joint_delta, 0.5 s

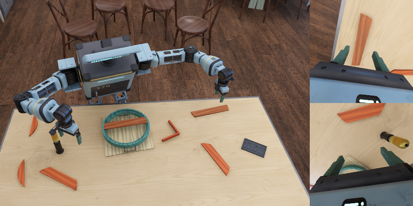R joints 132 56 -83 101 -81 105 -89, 505 -316 246, 0 0 -100, -71 -71 0, 110. L joints 102 90 -68 74 89 -94 -110, 387 697 139, -1 0 -100, 100 -7 -1, 69. Torso joints 355. Base. Camera 1538 -233 1495, -65 26 -71, 34 94 3

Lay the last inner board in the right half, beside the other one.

R492501496501496493499500 L486489490463497522474500 T506
